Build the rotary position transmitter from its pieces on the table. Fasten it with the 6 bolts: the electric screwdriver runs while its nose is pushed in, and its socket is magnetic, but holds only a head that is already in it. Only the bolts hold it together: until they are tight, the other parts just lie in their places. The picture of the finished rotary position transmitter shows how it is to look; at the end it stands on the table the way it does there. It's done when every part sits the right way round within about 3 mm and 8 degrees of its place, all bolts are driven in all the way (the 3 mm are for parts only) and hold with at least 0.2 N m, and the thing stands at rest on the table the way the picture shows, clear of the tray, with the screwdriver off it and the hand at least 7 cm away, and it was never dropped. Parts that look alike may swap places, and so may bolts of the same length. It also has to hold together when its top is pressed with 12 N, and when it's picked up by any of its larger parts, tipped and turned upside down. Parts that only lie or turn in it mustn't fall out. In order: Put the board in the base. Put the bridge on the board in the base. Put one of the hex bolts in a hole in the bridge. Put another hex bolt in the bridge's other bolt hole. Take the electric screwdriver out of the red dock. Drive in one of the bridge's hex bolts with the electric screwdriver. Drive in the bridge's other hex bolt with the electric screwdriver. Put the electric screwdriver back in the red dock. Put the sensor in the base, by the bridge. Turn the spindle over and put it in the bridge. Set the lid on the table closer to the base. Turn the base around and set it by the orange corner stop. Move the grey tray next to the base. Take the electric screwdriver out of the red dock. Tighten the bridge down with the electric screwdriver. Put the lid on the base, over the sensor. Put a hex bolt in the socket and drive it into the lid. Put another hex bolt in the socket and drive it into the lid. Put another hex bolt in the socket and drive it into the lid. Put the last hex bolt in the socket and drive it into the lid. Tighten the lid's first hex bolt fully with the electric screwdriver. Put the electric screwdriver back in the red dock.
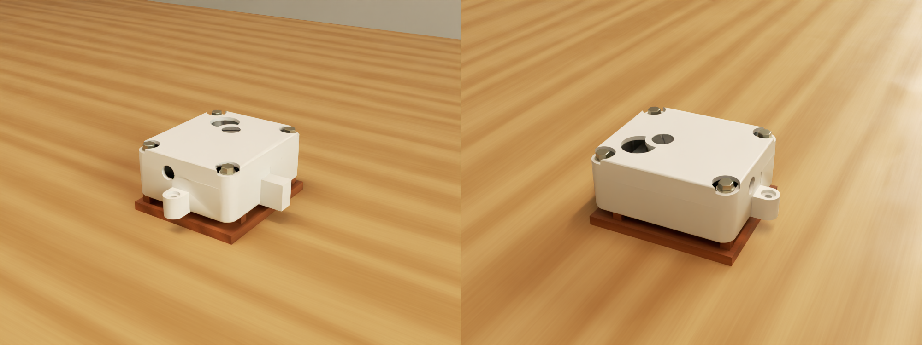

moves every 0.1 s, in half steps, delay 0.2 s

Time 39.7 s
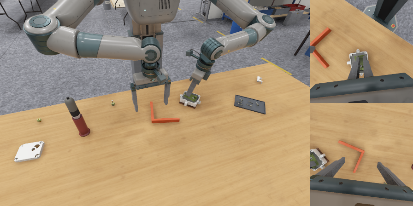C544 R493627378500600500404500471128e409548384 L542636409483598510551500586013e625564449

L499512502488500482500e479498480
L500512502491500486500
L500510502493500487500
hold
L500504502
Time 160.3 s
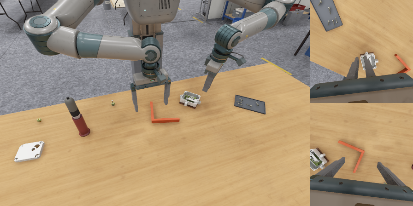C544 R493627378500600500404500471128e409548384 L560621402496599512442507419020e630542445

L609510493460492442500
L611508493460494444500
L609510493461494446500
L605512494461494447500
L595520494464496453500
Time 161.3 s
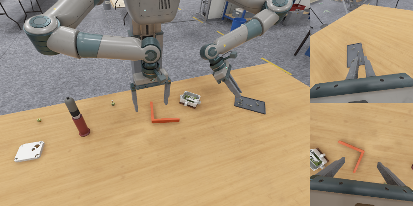C544 R493627378500600500404500471128e409548384 L605629398565568466453501412020e632545447

L507530503
hold
hold
hold
hold
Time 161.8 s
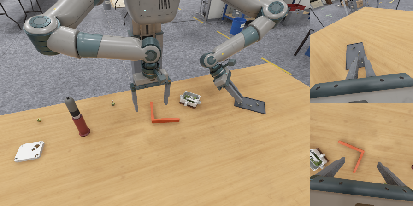C544 R493627378500600500404500471128e409548384 L608637398568565465453500412020e631550448

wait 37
L500500502500500500495
L502504500
L504508499500502500500e499498496
L505510497498504500500
L505512497
L503512497500504500500
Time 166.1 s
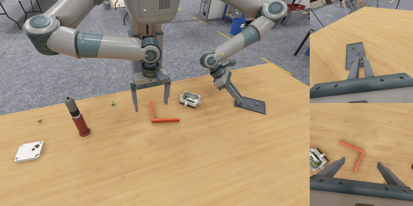C544 R493627378500600500404500471128e409548384 L609637398567565465453500412015e631550448

L502512500
L500512500
L500512500
L500510500
L500506502
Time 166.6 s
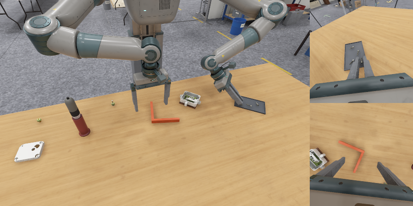C544 R493627378500600500404500471128e409548384 L609640397567565463451500413015e631551448

L500498502
hold
hold
hold
hold
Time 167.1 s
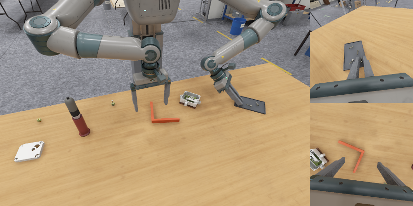C544 R493627378500600500404500471128e409548384 L610641397567565463451500413015e631551448

hold
L499498502500500500485
hold
hold
L499498502498500500500
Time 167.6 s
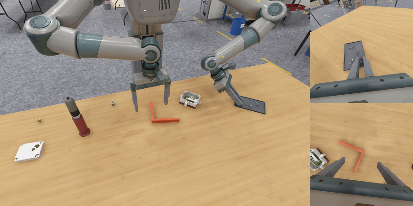C544 R493627378500600500404500471128e409548384 L610641397567565463451500413008e631551448

hold
hold
hold
hold
hold
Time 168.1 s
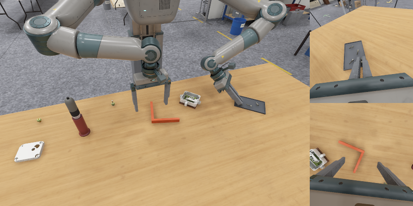C544 R493627378500600500404500471128e409548384 L609641397566565462451500413008e631551448

hold
hold
hold
hold
hold
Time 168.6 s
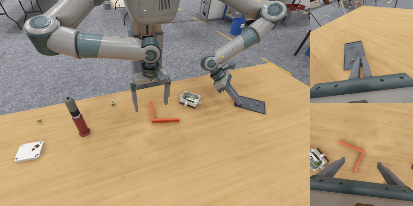C544 R493627378500600500404500471128e409548384 L609641397566565462451500413008e631552448

hold
hold
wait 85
L500498502500500500514
L500498502500500500506
hold
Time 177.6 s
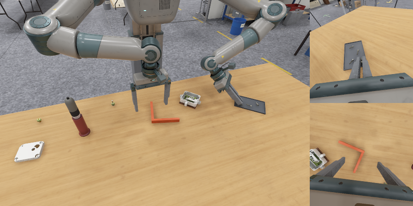C544 R493627378500600500404500471128e409548384 L609641397566565462451500413008e631551448

hold
L499496502
L499492502
L499486502500500500532
L497482503
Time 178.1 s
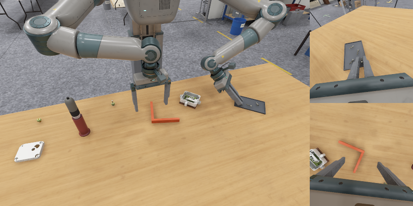C544 R493627378500600500404500471128e409548384 L610641397566565462451500413014e631551448

L495480503
L493478504
L493482506
hold
L499494504
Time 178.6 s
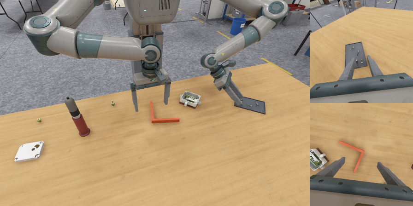C544 R493627378500600500404500471128e409548384 L608638397566565462451500413046e631550448

hold
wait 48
L498498500500500498466
L500500500499500496500
L500502502496498493500
L502506501494496491500
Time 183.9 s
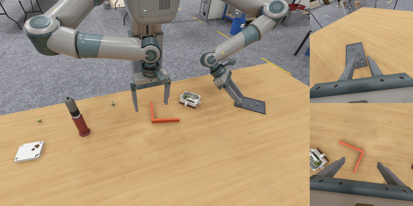C544 R493627378500600500404500471128e409548384 L608637398566565462451500413046e632549448

L502506501493496487500
L502506500493496487500
L500506502493496487500
L500506500496498491500
L500508502
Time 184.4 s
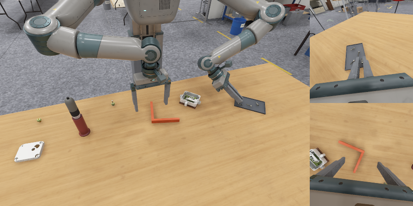C544 R493627378500600500404500471128e409548384 L609638397572559462453500412012e628553446

L500510502499500496500
L500512502
L499510502
L499506502
L499504502
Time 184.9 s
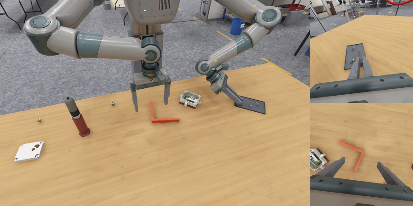C544 R493627378500600500404500471128e409548384 L609640397575554461454501411012e625556445

hold
L498502500
L498502500
L500502500
L500502502
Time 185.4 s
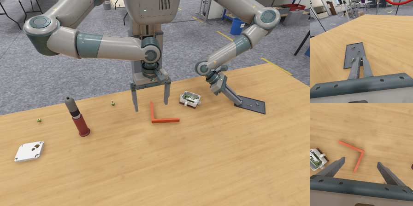C544 R493627378500600500404500471128e409548384 L609642397575554461454501411012e625557445

L500502502
L501504504
L501506504
L500498502
hold
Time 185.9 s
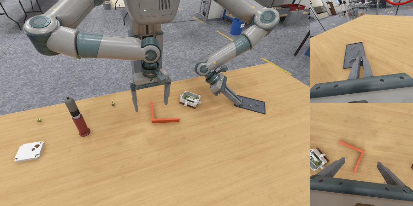C544 R493627378500600500404500471128e409548384 L609642397575554461454500411012e625558445

hold
hold
hold
hold
L500498502500500500488
hold
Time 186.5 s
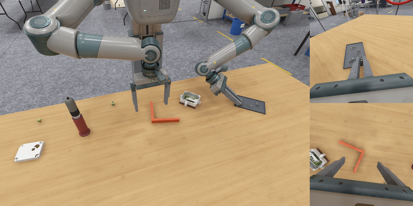C544 R493627378500600500404500471128e409548384 L609642397575554461454500411012e625557445

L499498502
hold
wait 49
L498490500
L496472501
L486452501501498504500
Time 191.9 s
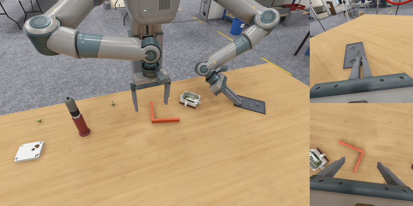C544 R493627378500600500404500471128e409548384 L609642397575554461454501411008e625557445

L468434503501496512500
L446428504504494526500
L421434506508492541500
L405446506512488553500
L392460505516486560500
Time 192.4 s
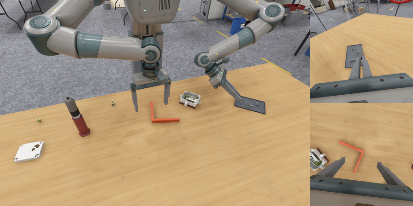C544 R493627378500600500404500471128e409548384 L602631398570561463456497410009e627552445

L387468502517484562500e505478497
L385474502519482563500
L385476502521480563500
L384478503521480563500
L386482504522480561500
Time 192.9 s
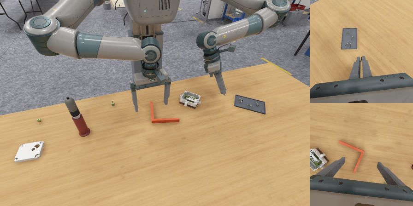C544 R493627378500600500404500471128e409548384 L582624398544587477467492406008e629546445

L390490505521480557500
L398500503522482550500
L408516503517486539500
L425532503513490528500
L449544504506494517500
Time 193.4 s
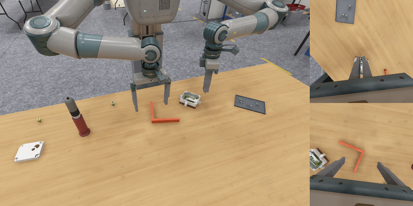C544 R493627378500600500404500471128e409548384 L557621399504600497485498401008e628549444

L474550502
L490546502
L499536502
hold
L500508502
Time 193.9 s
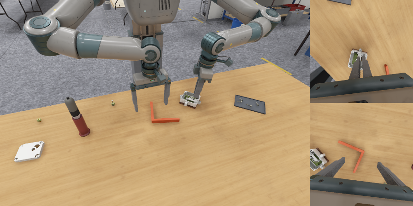C544 R493627378500600500404500471128e409548384 L549630399494600502488501401008e624557444

hold
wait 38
L499500502
L500502502500502500500
L500504502
L500504502
